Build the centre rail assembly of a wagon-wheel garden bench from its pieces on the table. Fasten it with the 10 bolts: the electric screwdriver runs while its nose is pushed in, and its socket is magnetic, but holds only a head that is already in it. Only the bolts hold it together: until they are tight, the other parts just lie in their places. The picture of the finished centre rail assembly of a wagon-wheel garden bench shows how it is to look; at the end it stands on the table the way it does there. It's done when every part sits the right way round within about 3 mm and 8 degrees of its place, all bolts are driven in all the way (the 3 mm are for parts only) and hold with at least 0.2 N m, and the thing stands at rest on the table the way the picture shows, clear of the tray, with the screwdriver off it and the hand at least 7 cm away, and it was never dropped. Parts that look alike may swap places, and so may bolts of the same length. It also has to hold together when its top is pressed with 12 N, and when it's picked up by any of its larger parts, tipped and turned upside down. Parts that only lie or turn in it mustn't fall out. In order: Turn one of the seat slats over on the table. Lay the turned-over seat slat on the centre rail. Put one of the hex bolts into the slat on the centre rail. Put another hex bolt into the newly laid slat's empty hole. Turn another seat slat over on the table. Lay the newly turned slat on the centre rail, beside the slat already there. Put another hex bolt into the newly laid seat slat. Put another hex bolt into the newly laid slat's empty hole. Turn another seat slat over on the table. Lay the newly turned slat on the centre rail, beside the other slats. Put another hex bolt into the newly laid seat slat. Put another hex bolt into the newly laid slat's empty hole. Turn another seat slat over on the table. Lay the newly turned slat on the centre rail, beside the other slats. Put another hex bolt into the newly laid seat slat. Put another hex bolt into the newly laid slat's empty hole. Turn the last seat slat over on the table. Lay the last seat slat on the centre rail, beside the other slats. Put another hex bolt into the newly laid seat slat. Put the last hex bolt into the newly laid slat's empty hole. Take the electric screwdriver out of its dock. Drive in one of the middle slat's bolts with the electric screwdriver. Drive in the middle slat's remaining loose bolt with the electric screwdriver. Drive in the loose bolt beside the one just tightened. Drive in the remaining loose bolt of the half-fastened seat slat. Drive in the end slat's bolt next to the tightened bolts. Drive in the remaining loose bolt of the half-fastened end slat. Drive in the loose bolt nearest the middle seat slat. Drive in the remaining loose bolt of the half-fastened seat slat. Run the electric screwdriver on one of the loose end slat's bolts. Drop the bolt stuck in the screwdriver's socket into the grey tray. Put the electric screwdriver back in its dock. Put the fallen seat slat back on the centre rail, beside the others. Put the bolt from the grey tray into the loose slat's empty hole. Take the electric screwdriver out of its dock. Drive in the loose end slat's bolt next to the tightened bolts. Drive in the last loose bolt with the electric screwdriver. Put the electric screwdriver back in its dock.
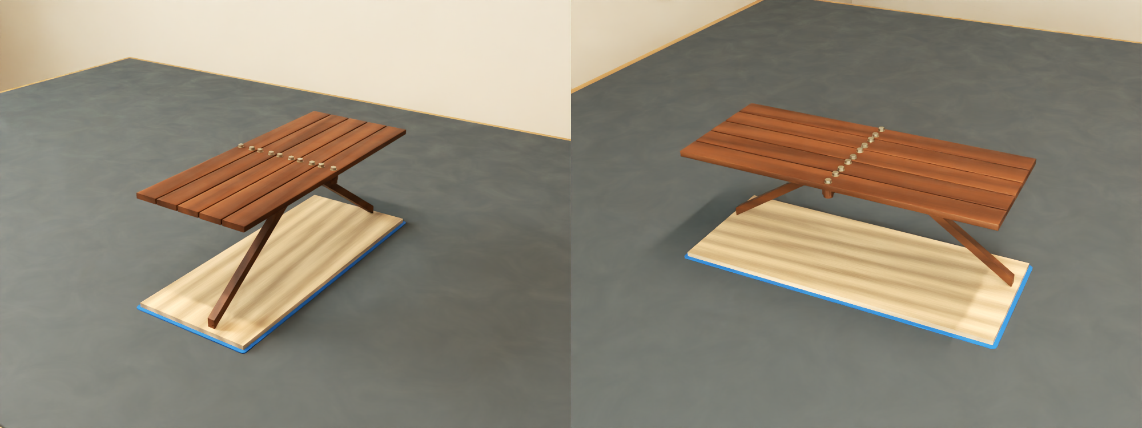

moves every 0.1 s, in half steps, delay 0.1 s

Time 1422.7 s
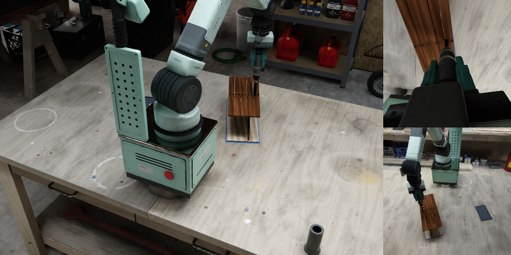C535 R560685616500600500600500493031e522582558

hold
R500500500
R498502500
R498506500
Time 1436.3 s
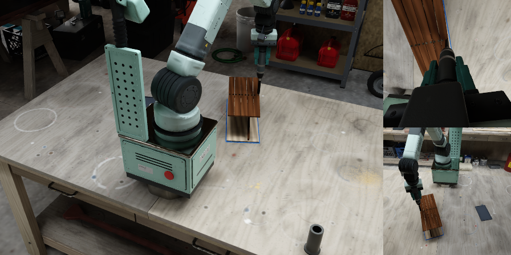C535 R564682615501600500600499492031e523581557

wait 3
R500500500
hold
R500502500
hold
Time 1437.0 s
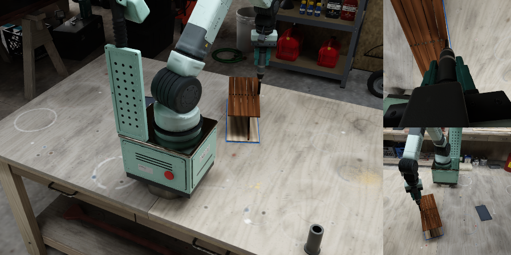C535 R564683614501600500600499492031e523582557

R498502498
R500498500
R500498500
hold
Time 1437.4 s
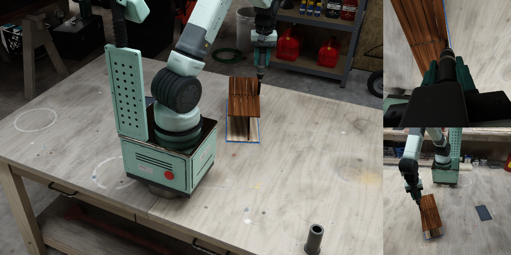C535 R564683614501600500600499492031e523582557

hold
hold
hold
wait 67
R498494500
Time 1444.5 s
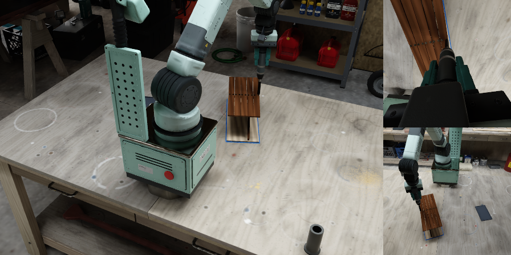C535 R564683614501600500600499492031e523582557

hold
R500496502
R501498504
hold
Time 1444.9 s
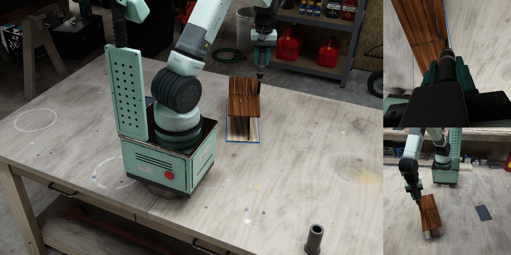C535 R564682615501600500600499492031e523581557

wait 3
R500500500
hold
R502500500
R500500502
